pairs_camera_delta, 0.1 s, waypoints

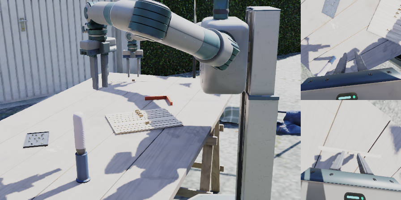R -112 -165 2520, 2 96 29, 100 -2 0, 50. L -181 -55 1386, 1 96 30, 68 -23 70, 32. Base. Camera 618, -2 -96 -29

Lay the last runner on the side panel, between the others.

R: position x=+0 y=+19 z=+6 rotation rx=+0.1 ry=+0.0 rz=+0.0 grip=-10 | L: position x=+0 y=+1 z=-1 rotation rx=-0.2 ry=-0.4 rz=-0.3 | base forward=+0 left=+0 turn_left=+0.0
